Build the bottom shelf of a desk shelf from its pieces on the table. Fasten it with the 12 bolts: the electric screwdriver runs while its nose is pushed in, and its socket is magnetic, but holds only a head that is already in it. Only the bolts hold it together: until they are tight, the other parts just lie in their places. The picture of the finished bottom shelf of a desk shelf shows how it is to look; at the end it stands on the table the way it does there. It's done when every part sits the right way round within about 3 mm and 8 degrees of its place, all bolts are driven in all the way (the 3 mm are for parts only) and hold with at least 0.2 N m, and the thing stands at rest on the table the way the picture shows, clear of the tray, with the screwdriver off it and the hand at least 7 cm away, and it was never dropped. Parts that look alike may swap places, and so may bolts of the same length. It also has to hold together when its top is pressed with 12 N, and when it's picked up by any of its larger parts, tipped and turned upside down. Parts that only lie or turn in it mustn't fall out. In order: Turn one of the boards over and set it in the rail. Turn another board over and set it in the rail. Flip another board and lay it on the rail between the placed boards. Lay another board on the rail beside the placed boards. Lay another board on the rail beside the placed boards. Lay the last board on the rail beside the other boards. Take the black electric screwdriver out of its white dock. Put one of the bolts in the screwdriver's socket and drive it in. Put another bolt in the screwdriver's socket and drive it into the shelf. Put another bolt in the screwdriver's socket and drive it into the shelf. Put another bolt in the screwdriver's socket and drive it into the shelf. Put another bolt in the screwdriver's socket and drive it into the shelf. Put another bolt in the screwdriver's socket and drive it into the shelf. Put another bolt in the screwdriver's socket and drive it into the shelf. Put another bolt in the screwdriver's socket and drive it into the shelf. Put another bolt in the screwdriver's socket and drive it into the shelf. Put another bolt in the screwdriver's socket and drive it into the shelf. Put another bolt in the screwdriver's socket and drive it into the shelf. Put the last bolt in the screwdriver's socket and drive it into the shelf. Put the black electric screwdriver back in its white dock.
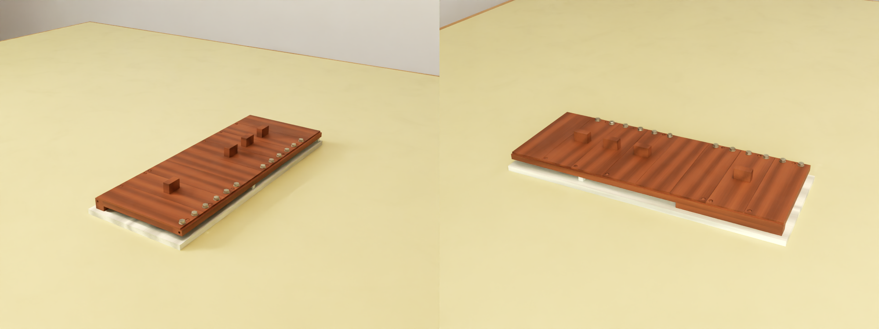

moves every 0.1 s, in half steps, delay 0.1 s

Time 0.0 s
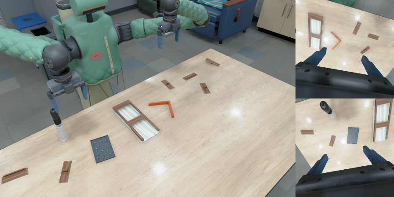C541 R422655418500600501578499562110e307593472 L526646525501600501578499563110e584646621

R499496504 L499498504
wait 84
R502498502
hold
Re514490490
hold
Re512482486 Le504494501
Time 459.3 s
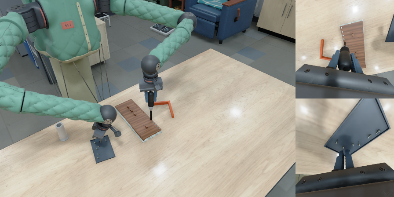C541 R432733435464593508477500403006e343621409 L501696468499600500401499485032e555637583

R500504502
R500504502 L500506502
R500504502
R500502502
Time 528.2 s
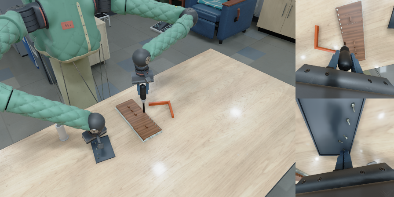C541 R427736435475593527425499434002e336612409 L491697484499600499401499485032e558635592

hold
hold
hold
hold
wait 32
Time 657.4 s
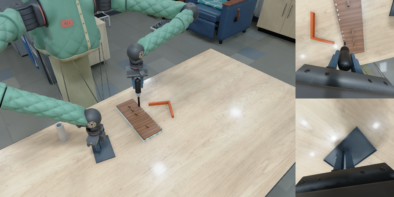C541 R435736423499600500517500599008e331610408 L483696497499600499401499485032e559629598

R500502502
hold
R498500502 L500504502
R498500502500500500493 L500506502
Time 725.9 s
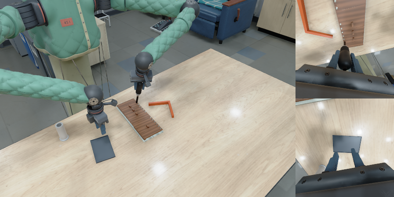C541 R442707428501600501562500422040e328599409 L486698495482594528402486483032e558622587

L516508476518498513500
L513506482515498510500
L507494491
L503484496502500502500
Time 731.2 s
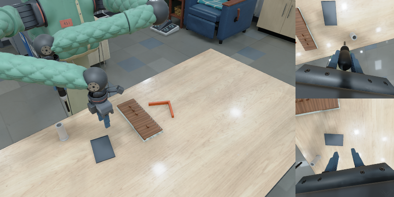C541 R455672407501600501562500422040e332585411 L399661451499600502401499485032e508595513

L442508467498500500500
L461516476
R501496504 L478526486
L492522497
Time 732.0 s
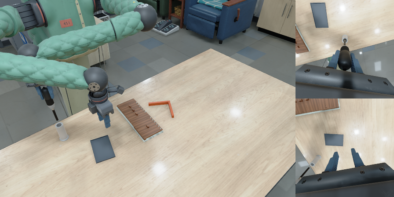C541 R455672408501600501562500422040e332585411 L385667442499600500401499485032e494598503

hold
hold
hold
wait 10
L500506502498500500500
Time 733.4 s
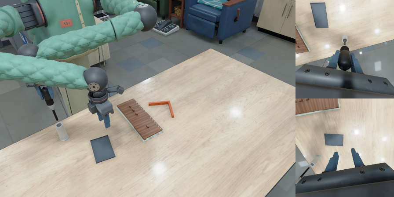C541 R455672407501600501562500422040e332585411 L385667442499600500401499485032e494598503

L500522502
L500536502498500500500
L502546502
L502552502
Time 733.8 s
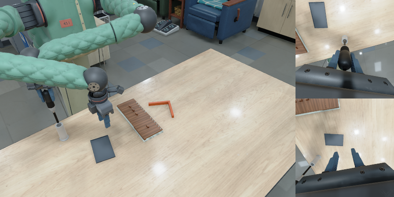C541 R455672407501600501562500422040e332585411 L385672442500600499401499485032e494601503

L500554502
L499550504
L499542504
L501536504
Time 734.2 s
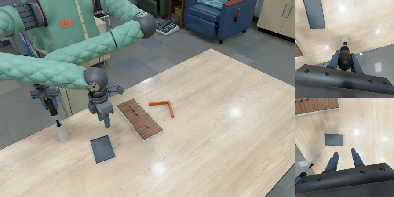C541 R455672407501600501562500422040e332585411 L385685442500600499401499485032e494607502

L499528504
L500520502
L500516502
L502514502
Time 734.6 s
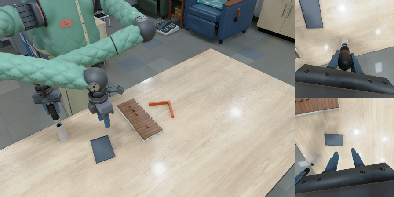C541 R455672407501600501562500422040e332585411 L385691442500600499401499485032e493612502

L501514504
L499512504
L500508502
L500506502
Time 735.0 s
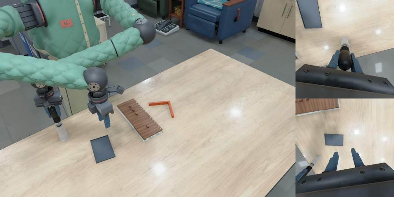C541 R455672407501600501562500422040e332585411 L385696442500600499401500485032e493614502

L499504504
L499502504
L500500502
L502500502
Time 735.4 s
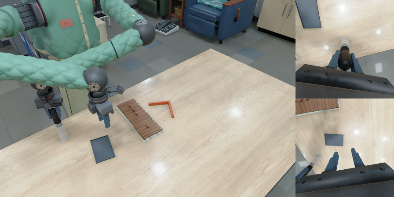C541 R455672407501600501562500422040e332585411 L385698442500600499401500485032e493615502

L501500504
L499500504
L500498502
hold
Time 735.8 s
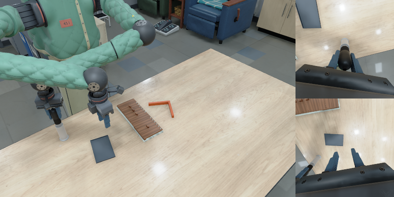C541 R455672408501600501562500422040e332585411 L385699442500600499401499485032e493616502

hold
hold
L502498502498500500528
hold
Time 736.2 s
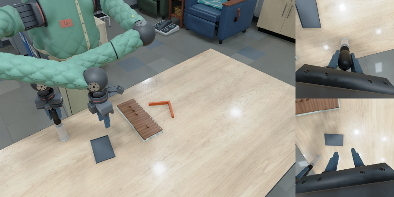C541 R455672407501600501562500422040e332585411 L385699442499600500401499485032e493616502

hold
hold
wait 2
L499494504
L499482504
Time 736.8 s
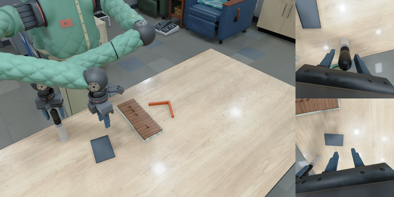C541 R455672407501600501562500422040e332585411 L385699442500600499401499485060e493616502

L500464502
L500444502
L499428504
L499424504
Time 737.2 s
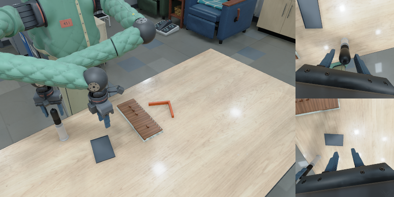C541 R455672407501600501562500422040e332585411 L385693442500600499401499485060e493612502

L499428504
L499438504
L500448502
L500458502
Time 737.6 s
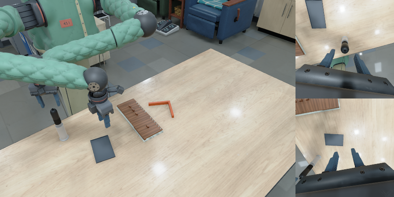C541 R455672408501600501562500422040e332585411 L385679442500600499401499485060e494604503

L500468502
L499480504
hold
hold
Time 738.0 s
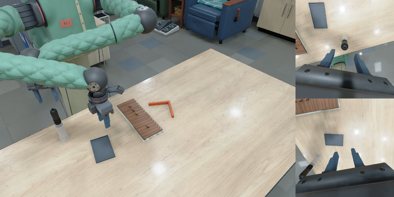C541 R455672407501600501562500422040e332585411 L385672442500600499401499485060e494601503

hold
hold
hold
hold
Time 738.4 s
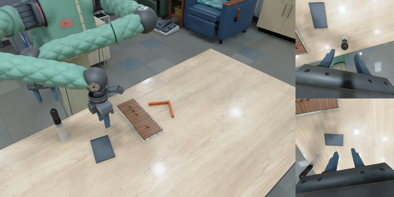C541 R455672407501600501562500422040e332585411 L385672442500600499401499485060e494601503

hold
hold
hold
hold
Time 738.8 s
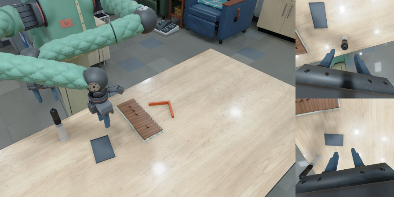C541 R455672407501600501562500422040e332585411 L385672442500600499401499485060e494601503

done
